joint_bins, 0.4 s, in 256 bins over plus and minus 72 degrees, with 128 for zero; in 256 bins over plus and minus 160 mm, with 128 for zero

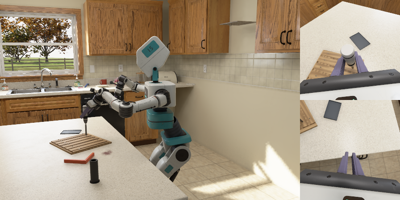R joints 82 68 -59 133 82 -99 -119, 418 -270 170, 41 0 -91, 0 -100 0, 14. L joints 81 34 -70 101 -121 67 36, 616 54 166, 61 -36 -70, -50 -86 1, 32. Torso joints 243. Base. Camera 360 2025 594, -12 -98 -16, -99 12 -1

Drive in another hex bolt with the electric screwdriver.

128 128 128 128 128 128 128 28 127 128 127 129 127 127 129 0 128 128 128 128
